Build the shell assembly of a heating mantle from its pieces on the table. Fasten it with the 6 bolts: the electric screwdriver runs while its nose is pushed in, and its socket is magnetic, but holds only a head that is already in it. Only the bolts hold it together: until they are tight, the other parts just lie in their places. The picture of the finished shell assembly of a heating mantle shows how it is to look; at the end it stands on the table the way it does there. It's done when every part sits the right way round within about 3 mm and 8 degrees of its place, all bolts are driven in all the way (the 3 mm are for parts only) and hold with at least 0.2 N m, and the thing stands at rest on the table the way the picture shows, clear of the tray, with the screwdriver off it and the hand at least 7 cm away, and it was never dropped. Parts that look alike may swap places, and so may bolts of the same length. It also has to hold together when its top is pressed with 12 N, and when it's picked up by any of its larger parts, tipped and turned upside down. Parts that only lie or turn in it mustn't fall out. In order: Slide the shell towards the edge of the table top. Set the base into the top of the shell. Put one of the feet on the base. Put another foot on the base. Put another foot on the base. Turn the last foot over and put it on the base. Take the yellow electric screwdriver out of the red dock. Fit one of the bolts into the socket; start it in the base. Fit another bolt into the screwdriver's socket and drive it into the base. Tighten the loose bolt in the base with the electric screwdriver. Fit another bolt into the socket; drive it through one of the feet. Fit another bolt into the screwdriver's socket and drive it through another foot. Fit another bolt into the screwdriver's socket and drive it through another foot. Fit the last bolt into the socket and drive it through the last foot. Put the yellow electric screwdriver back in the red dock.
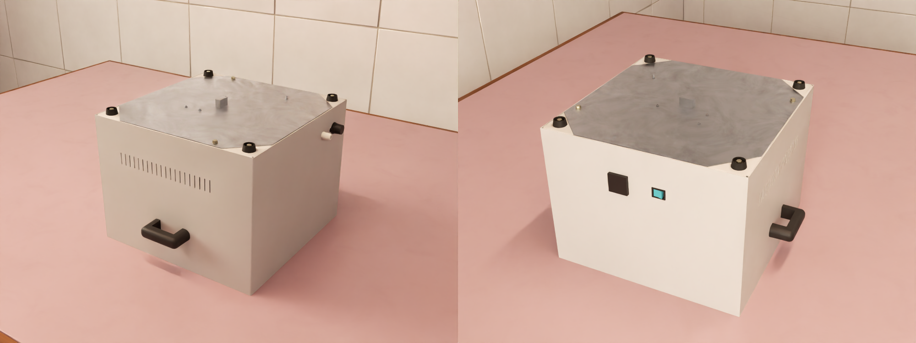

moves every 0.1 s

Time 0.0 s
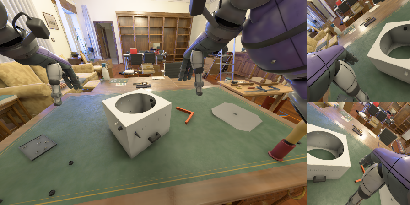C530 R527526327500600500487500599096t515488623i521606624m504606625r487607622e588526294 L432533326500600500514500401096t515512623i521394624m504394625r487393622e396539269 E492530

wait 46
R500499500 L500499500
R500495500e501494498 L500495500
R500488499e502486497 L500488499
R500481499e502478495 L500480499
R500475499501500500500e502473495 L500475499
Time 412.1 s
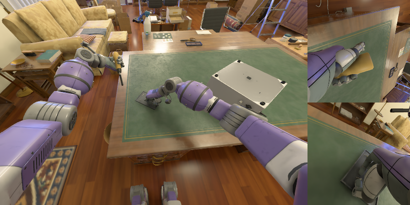C554 R497636347499600500406500534004t517533606i518560607m506543574r490540566e570577288 L457584395584494554512405470000t566405579i521466583m505471569r488468564e426567287 E495554

hold
hold
Ri499502501
Rt500504500i500497501 L500500500
Rt500505500i500496501
hold
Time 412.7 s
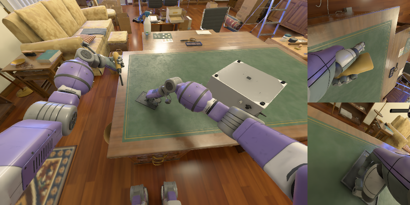C554 R497636347499600500406499534001t517535606i518559608m506543574r490540566e569579287 L457584395584494554512405470000t566405579i521466583m505471569r488468564e427567287 E495554

Ri501495500
Rt500501500i501495500
Rt500501500i501495500
Rt500502500i500496500
Rt500503500
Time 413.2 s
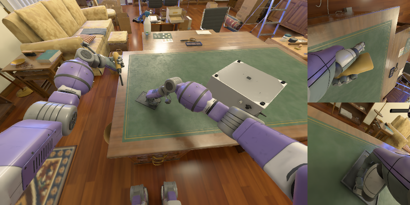C554 R497636347499600500406499534000t517538606i519552607m506543574r490540566e569579287 L457584395584494554512405470000t566405579i521466583m505471569r488468564e427567287 E495554

Rt500501500i500500501
Rt500501499i500499499
Rt501503498i501497498m500500497r500500497
hold
Rm500500497r500500497
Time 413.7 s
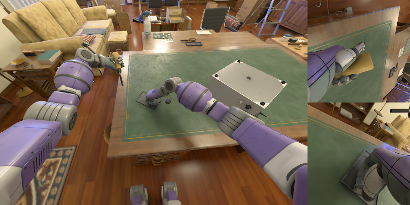C554 R497636347499600500406499534000t518539606i520552607m506543572r490540564e569579287 L457584395584494554512405470000t566405579i521466583m505471569r488468564e427567287 E495554

Ri500496499m500500497r500500497
Rm500500497r500500497
Rm500500497
Rm500500497r500501498
R502500500500499500500i501497498m500501498
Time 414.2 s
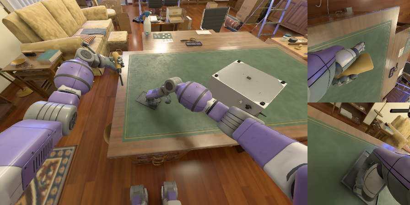C554 R497636347499600500406499534000t518539606i519552608m506543568r490540560e569579287 L457584396584494554512405470000t566405579i521466583m505471569r488468564e427567287 E495554

R502495499500495500500m500501498
R502492498500489500500r500501499
R501494497500480499500i501496498
R501498496500473499500i500496498
R501499496500469500500
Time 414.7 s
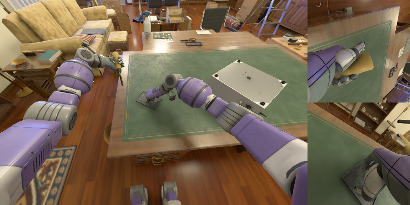C554 R498634346500600500400500508000t518539606i520551608m506544566r490542559e566576290 L457584396584494554512405470000t566405579i521466583m505471569r488468564e426567287 E495554

R501500496500471501500t500504498i500496497m500500499r500500499
R501502496500475500500m500501498r500501498
R500505497499482500500
R500506499m500501498r500501498
R500506500500497499500
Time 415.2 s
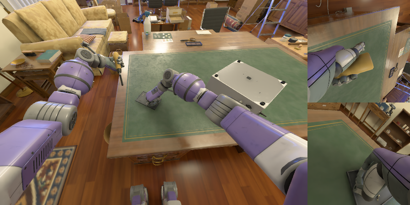C554 R498635344499600499405499470000t518539606i519551608m506545564r490543557e558573295 L457584395584494554512405470000t566405579i521466583m505471568r488468564e427567287 E495554

R500503500
hold
Ri501495497
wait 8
R500500500
hold
Rt499504499
hold
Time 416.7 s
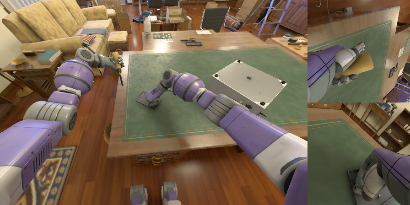C554 R498636344500600499405500469000t518539606i519551608m506545563r490543556e557573295 L457584395584494554512405470000t566405579i521466583m505471568r488468564e427567287 E495554

hold
Re499505497
Ri501495496
hold
hold
